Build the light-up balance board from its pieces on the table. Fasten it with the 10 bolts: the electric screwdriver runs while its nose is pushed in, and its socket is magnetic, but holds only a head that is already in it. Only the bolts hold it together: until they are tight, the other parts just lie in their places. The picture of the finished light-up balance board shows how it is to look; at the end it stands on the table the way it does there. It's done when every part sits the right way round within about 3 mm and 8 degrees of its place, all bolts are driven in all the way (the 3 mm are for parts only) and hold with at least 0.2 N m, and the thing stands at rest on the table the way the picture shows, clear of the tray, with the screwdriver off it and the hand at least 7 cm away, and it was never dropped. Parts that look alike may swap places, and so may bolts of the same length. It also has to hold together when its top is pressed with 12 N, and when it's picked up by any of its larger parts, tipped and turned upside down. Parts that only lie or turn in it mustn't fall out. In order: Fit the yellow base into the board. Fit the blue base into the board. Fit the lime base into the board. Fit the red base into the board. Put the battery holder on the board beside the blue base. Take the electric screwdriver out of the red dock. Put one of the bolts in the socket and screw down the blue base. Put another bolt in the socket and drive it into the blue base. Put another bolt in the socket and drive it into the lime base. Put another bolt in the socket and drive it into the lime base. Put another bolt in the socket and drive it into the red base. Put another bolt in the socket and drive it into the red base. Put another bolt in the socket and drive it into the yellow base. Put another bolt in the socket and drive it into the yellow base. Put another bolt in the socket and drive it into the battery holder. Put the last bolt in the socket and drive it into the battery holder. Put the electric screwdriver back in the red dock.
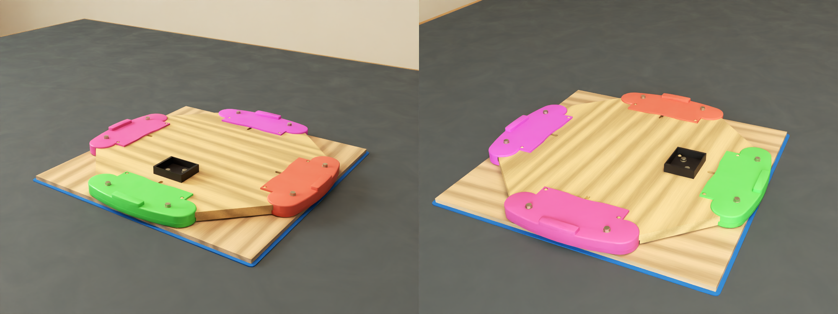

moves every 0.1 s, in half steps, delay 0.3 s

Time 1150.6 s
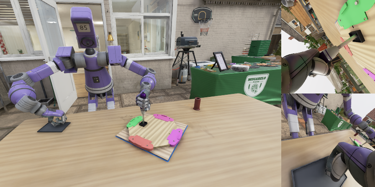C521 R372612421505600503583495556000t517540606i519550607m507544566r490541559e305549455 L512575399553508416585496553000t535436602i520463568m506464568r491467562e519560525

hold
hold
Li501493490
Lm499490491
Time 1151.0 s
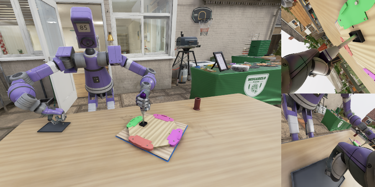C521 R372610421505600503583495556000t517540606i519550607m507544566r490541559e304548456 L512575399553508416585496553000t535436602i520463568m505464568r491467562e519560525

hold
hold
hold
R500500500
hold
Lm500490491
hold
hold
hold
Lm501490491
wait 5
Lr499490491
Li500493489
hold
Lm500490492
hold
hold
Lr500489492
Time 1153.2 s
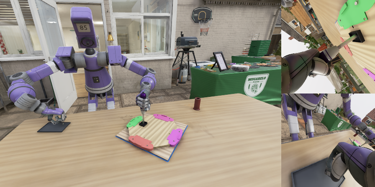C521 R372610421505600503583495556000t517540606i519550607m507544566r490541559e304548456 L512575399553508416585496553000t535436602i520463568m506464567r491467562e519560525

Li501493490
Lm499490492
hold
L497506501
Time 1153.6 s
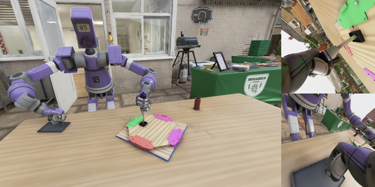C521 R372610421505600503583495556000t517540606i519550607m507544566r490541559e304548456 L512575399553508416585496553000t535436602i520463568m506464568r491467562e519560525

L497502501
L499498502
L500490500
L500482500
L498470499m500490491
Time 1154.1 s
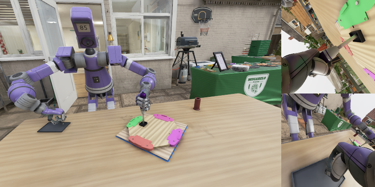C521 R372610421505600503583495556000t517540606i519550607m507544566r490541559e304548456 L511575399553508416585496553000t535436602i520463568m505464568r491467562e520559525

L493464502501500503500r499489492
R498496499 L482464502502500507500
R496490492502508501500t500500499i500501500m500500502r500500502 L461474502504502517500
R491484484501520503500t500497500i499506500r500499505e490484505 L437490504505504526500i501493489
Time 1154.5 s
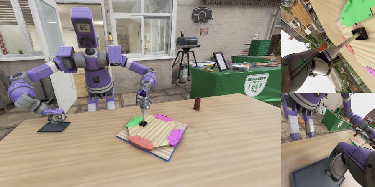C521 R372610421505600503583495556000t517540606i519550607m507544566r490541559e304548456 L512572399553507416585496553000t535436602i520463568m505464568r491467562e520558525

R484482468499540502500t500495501i499509501m500500507r500499506 L416506507509506533500m501490492
R477482453499556504500t500496501r500499505 L405516509509508538500
R472484443499570504500m500500505 L400520510509508540500
R472484438498576506500 L403522508509508540500e477542481
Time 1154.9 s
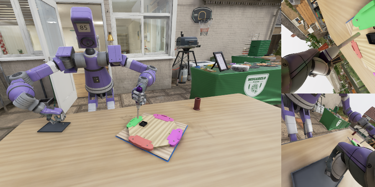C521 R371608419504600503588495548000t517538606i519553607m507544568r490541562e302546457 L502567400550516415585506552000t535436602i520463568m505464568r491467562e521555523

R473486441499572504500 L404520507509506540500
R475488448499564504500e482480513 L399522507511506540500r498490491
R482492463499546504500 L400522505509508540500
R491496479499528502500 L401522503509508540500m499490491
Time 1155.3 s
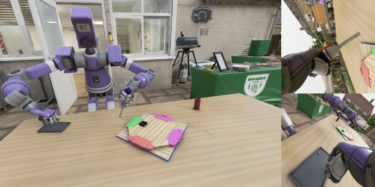C521 R366605408501600501600499506001t517535607i518559608m507544573r490540566e298543460 L484572401541531414584524548000t535436602i520463568m506464568r491467562e518562520

R496500492 L407518503509506538500e452550480
L415514504508506535500
L438508505505506526500
L462506505504504517500
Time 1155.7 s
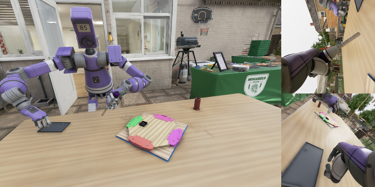C521 R362603400500600501596501471001t517535607i518559608m507544574r490540566e296540462 L460577402524547415575546547000t535436602i520463568m505464568r490467562e507576514

L483502504r500489492
R499500502500502500500
hold
R500500500
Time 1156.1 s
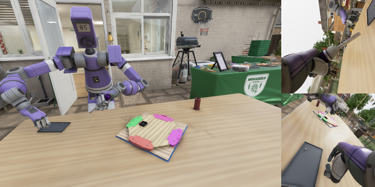C521 R362603400500600500596500471001t517535607i518559608m507544574r490540566e296540462 L448580402513553416569556546000t535436602i520463568m505464567r490467562e501581513

hold
Lm500490492
L500498500
hold
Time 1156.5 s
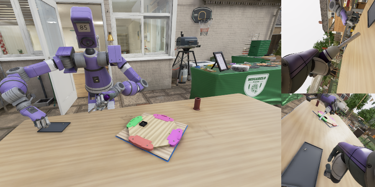C521 R362603400500600500595500470001t517535607i518559608m507544574r490540566e296540462 L448580403513553416569556546000t535436602i520463568m505464567r491467562e501581513

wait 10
Lr499489492
hold
Lm501490492
hold
hold
hold
hold
Lm500490492
hold
hold
Lm499490491
hold
hold
hold
hold
hold
Lm500490492
Li502493490
hold
hold
Li501493490
Lr498490492
hold
hold
R499500502500498500500t500498500i499501500
R507502511498492499500
R516504521498482499500i500501500
R529508537497468497500 Lr500489491
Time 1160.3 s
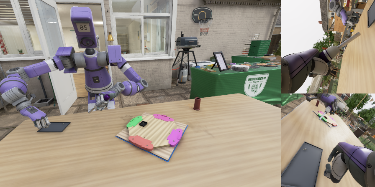C521 R362603400500600500596500470001t517535607i518559608m507544574r490540566e296540462 L448580402513553416569556546000t535436602i520463568m505464568r490467562e501581513

R543510550496456494500
R550514559494448493500
R553516565494444493500 Li500493490
R542518552495454496500
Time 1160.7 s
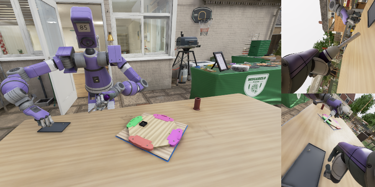C521 R366605405501600499599499486004t517533606i518560608m507544574r490540566e296542462 L448580402513553416569556546000t535436602i520463568m505464568r491467562e501581513

R527520536499470497500
R513516516501484498500
R504510506
R500504500
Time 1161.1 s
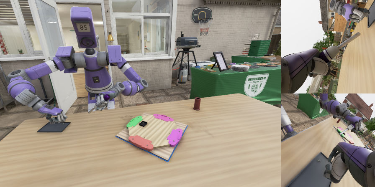C521 R376608417506600496598495521004t517533606i518560608m507544574r490540566e299546460 L448580402513553416569556546000t535436602i520463568m505464568r491467562e501581513

hold
R500502500 Lr499489492
hold
Li501493490
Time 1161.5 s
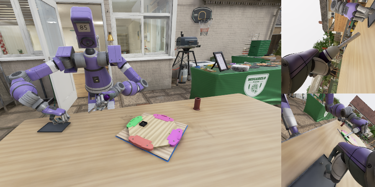C521 R377610418507600497597495525004t517533606i518560608m507544574r490540566e300547460 L448580402513553416569556546000t535436602i520463568m505464568r491467562e501581513

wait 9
Li501493489m501490491
hold
hold
Lm500490491
hold
hold
hold
hold
hold
Lm499490491
hold
hold
hold
hold
hold
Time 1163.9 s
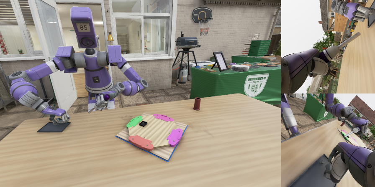C521 R377610418507600497597495525004t517533606i518560608m507544574r490540566e300547460 L448580402513553416569556546000t535436602i520463568m505464568r491467562e501581513

hold
hold
hold
Lm500490492
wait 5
R499500504
R497502507500502500500
R494506515500504500500
R493510519498504499500 Lr499490491
R492512516498504499500e488492510
R496512511
R499510504
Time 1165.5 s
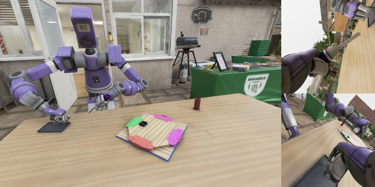C521 R376611419506600497597495524004t517533606i518560608m507544574r490540566e299547461 L448580402513553416569556546000t535436602i520463568m505464568r491467562e501581513

R499508502 Lm501490491
R500504500
hold
hold
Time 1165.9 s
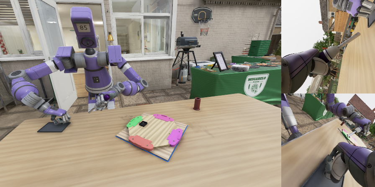C521 R375613422507600496597494523004t517533606i518560608m507544574r490540566e297546462 L448580402513553416569556546000t535436602i520463568m505464568r491467562e501581513

Lm500490492
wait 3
Lm499490492
Lr499489492
hold
R500502500
R499504502
R499506502
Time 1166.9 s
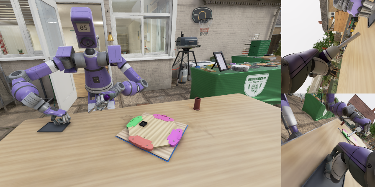C521 R375614422507600496597494523004t517533606i518560608m507544574r490540566e297546462 L448580402513553416569556546000t535436602i520463568m505464568r491467562e501582513

R499506502
R500506500502502501500
R500504500
hold
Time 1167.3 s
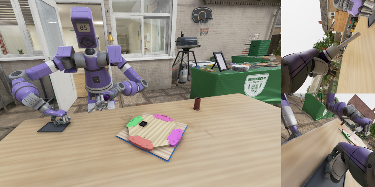C521 R375614422507600495597494523004t517533606i518560608m507544574r490540566e297547462 L448580403513553416569556546000t535436602i520463568m505464568r491467562e501581513

hold
Rt501500501 Lm500490492
hold
Ri499501500e501530513
hold
R499504502
hold
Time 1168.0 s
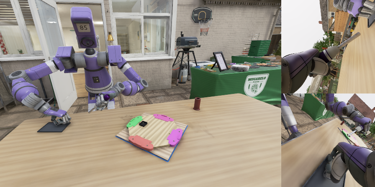C521 R375614422506600496597494522003t517534606i518560608m507544574r490540566e297547462 L448580403513553416569556546000t535436602i520463568m505464568r491467562e501582513

Li501493490
hold
Rt500503501i500496500
Rt500504500i501495500
R501504503
Ri501495500
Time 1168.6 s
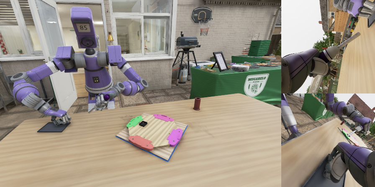C521 R375614422506600496597495522003t518534606i518560608m507544574r490540566e297550464 L448580403513553416569556546000t535436602i520463568m505464568r491467562e501582513

Ri500496500
Rt500498501i500496501
Rt500499499i500500499
Rt500501499i500499499m500500497r500500497
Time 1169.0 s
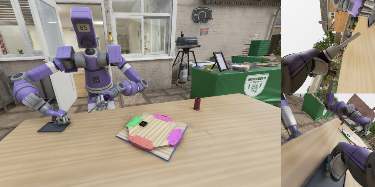C521 R375614422507600496597494522000t517538606i519555608m507544574r490540566e297550464 L448580403513553416569556546000t535436602i520463568m505464568r491467562e501582513

Lm501490491
R500500500t500503500i500497500m500500497r500500497
R500498500m500500497r500500497
R500496500m500500497r500500497
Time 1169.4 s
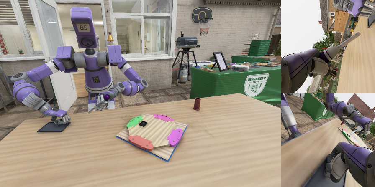C521 R375614422507600496597494522000t517537605i519554607m507544572r490540564e297550464 L448580403513553416569556546000t535436602i520463568m506464568r491467562e501582513

R500494500t501503499m500500497
Ri501497498m500500497r500501498 Lm500490492
hold
Lm499490492
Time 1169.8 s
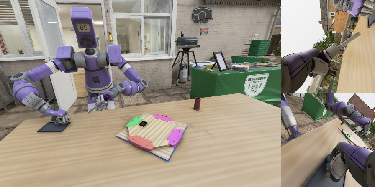C521 R375614422506600496597495522000t517537606i519554608m507544568r490540560e297550464 L448580402513553416569556546000t535436602i520463568m506464568r491467562e501582513

Rr500501499
hold
Ri500498499
hold
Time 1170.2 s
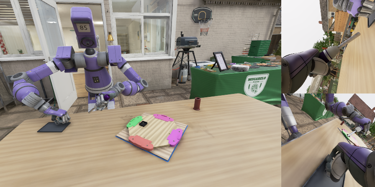C521 R375613422506600496597495522000t518539606i520552607m507544566r490541559e297550464 L448580402513553416569556546000t535436602i520463568m505464568r491467562e501582513

hold
Rt500502499
hold
R500502500
R500500500
hold
Lm500490491
hold
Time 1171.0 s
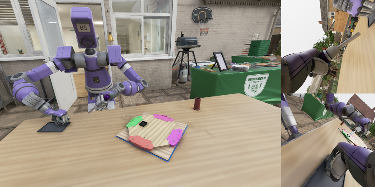C521 R375614422506600496597495522000t518540605i519552607m507544566r490542558e297550464 L448580402513553416569556546000t535436602i520463568m505464568r491467562e501582513

hold
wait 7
R498494499500502500500t499500500i500501500m500500502r500499502
R496488494500506500500t499497501i499505501m499500505r500499505
R487482478501516503500t500495501i499507501r500499506
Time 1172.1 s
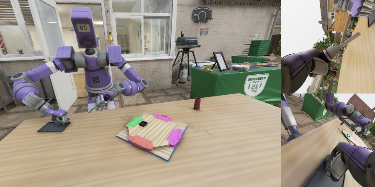C521 R375613422506600496597495522000t518540605i519552607m507544566r490542558e297550464 L448580402513553416569556546000t535436602i520463568m505464568r491467562e501582513

R476476461503526503500t500496501i499506501m500500502r500499505
R462470441505540504500m500500502r500499503
R454470429505548504500m500500502
R454472429504548506500r500500501
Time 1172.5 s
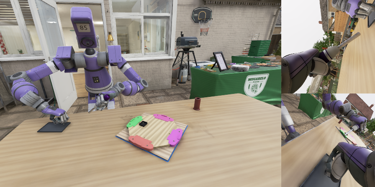C521 R373610418505600497599496511000t518536606i518558608m506544571r490541564e296548464 L448580402513553416569556546000t535436602i520463568m505464568r491467562e501582513

R460476436504544506500m500500502
R474484454502532505500m500500502
R485492473501518503500
R493498489
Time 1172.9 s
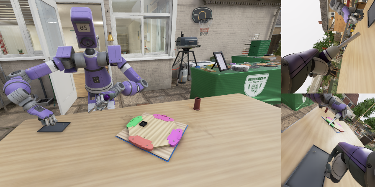C521 R365605405501600499598499482001t517535606i518559608m506544572r490540566e295546464 L448580402513553416569556546000t535436602i520463568m505464568r491467562e501582513

R497500497498502499500
hold
R500500500
hold
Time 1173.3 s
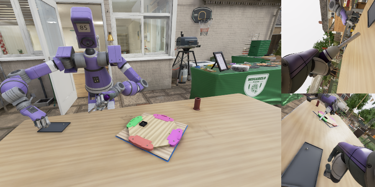C521 R362603400500600500596500470001t518535606i518559608m506543574r490540566e296545463 L448580402513553416569556546000t535436602i520463568m505464568r491467562e501582513

hold
Lm501490492
hold
hold
Li501493489m500490492
hold
hold
hold
hold
Lm499490492
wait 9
Lm500490491
hold
hold
hold
hold
hold
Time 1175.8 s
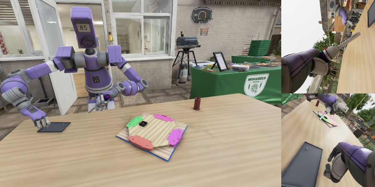C521 R362603400500600499596500470001t518535606i518559608m506543574r490540566e295545464 L448580402513553416569556546000t535436602i520463568m505464568r491467562e501582513

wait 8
Lm501490492
hold
hold
hold
hold
Lm500490492
hold
Li500493489
Lm499490492
hold
Lr500489492
hold
hold
Lm500490491
hold
Lr499489492
Li501493490
hold
hold
hold
hold
hold
hold
R501500503
R507502509500492500500
R516504519498482499500
R534506534497466497500 Li501493489
R549508551496450494500e513510488
R555512559496442494500
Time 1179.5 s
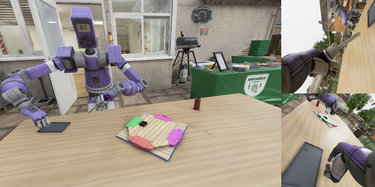C521 R363604401500600499597500474001t518535606i518559608m506543574r490540566e296545463 L448580402513553416569556546000t535436602i520463568m505464568r491467562e501582513

R552514560496440494500
R543518550496450494500
R530520533497464497500 Lr498490492
R515516516501482498500
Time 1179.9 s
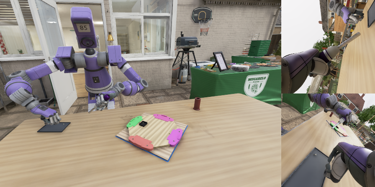C521 R373606412504600497600496509001t518535606i518559608m506543574r490540566e299548461 L448580402513553416569556546000t535436602i520463568m505464568r491467562e501582513

R506510507
R502506501500498500500
Lm501490492
hold
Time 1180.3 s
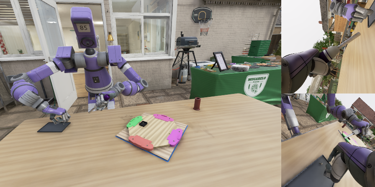C521 R378609418507600497595494531001t518535606i518559608m506543574r490540566e302551459 L448580402513553416569556546000t535436602i520463568m505464568r490467562e501582513

Lr500489491
hold
hold
hold
Lm500490491
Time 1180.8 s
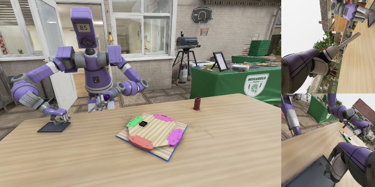C521 R378610418507600497595494531001t518535606i518559608m506543574r490540566e302551459 L448580402513553416569556546000t535436602i520463568m506464568r491467562e501582513

hold
Lm499490491
hold
hold
Lm500490492
Lr499489492
hold
hold
hold
Li502493490
hold
hold
hold
hold
Li501493490
hold
hold
hold
Li500493489
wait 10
R499500502 Lr498489492
R499502504
R497504507500498500500 Li501493489
R495508513500494500500
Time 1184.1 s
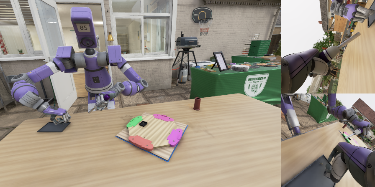C521 R378610418507600497595495531001t518535606i518559608m506543574r490540566e302551459 L448580402513553416569556546000t535436602i520463568m505464568r491467562e501582513

R493512519500490500500
R494514517500492500500 Lr499490491
R496514511500494500500
R500512506 Lr500490491
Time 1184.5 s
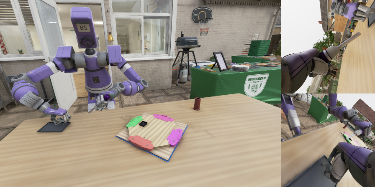C521 R378611420507600497594495534001t518535606i518559608m506543574r490540566e301552460 L448580402513553416569556546000t535436602i520463568m505464568r490467562e501582513

R501508503
hold
R500502500
hold
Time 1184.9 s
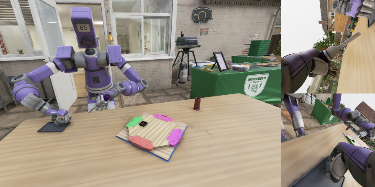C521 R377613422507600497593494537001t518535606i518559608m506543574r490540566e301552461 L448580402513553416569556546000t535436602i520463568m505464568r491467562e501582513

Lr499489492
hold
hold
hold
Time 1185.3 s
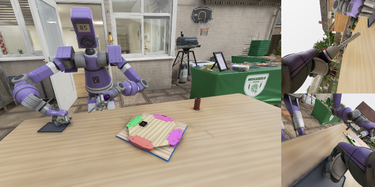C521 R377614422507600497593495537001t518535606i518559608m506543574r490540566e301553461 L448580402513553416569556546000t535436602i520463568m505464568r491467562e501582513

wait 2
Li502493490m500490491
hold
R500502500500498500500
R500504500
R500504500 Li501493490
hold
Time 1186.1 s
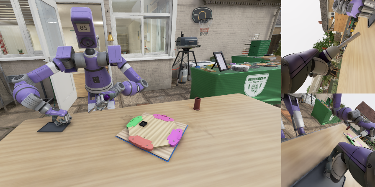C521 R377614422507600497593495537001t518535606i518559608m506543574r490540566e301553461 L448580402513553416569556546000t535436602i520463568m506464568r491467562e501582513

hold
hold
hold
Rt500499500
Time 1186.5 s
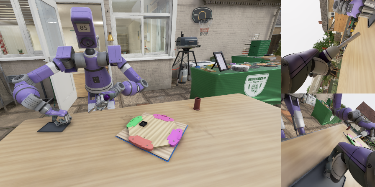C521 R377614422507600497592494538001t518535606i518559608m506543574r490540566e301553461 L448580403513553416569556546000t535436602i520463568m506464568r491467562e501582513

Li500493490
hold
Re505522510
hold
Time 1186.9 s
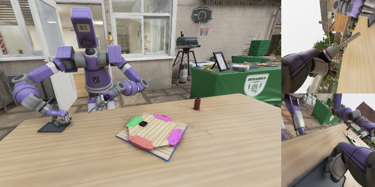C521 R377614422507600497592494538001t518535606i518559608m506543574r490540566e302553461 L448580403513553416569556546000t535436602i520463568m506464568r491467562e501582513

Rt500500501
hold
hold
Ri500499500
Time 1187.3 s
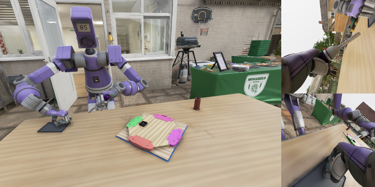C521 R377614422507600497592494538001t517535606i518559608m506543574r490540566e302555462 L448580403513553416569556546000t535436602i520463568m506464568r491467562e501581513

Rt500504500i501495500
hold
Ri500495500
Rt500497500 Li501493490
Rt500499499i500499499m500500499r500500499
Rt500501499i500498499m500500497r500500497
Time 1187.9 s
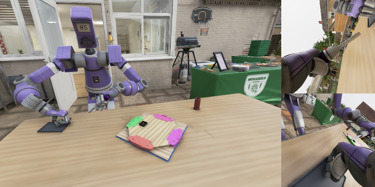C521 R377614422507600497592495538000t517538606i519555608m506544574r490540566e302555462 L448580403513553416569556546000t535436602i520463568m506464568r491467562e501581513

hold
R499498502m500500497r500500497
R499496502i500498500m500500497r500500497
R500494500t500502500m500500497
